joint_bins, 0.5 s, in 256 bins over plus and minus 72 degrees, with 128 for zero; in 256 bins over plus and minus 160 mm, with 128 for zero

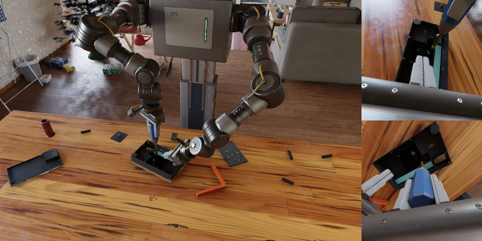R joints 97 5 -122 104 -58 -1 39, 454 -67 170, 0 0 -100, -53 -85 0, 34. L joints 71 20 -114 73 -20 30 -132, 510 6 102, -20 -76 -61, -97 25 0, 1. Torso joints 827. Base. Camera 1221 291 892, -75 -23 -62, -28 96 -2

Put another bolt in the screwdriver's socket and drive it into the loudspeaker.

127 128 128 127 128 127 128 0 128 128 128 128 128 128 128 12 128 128 128 128
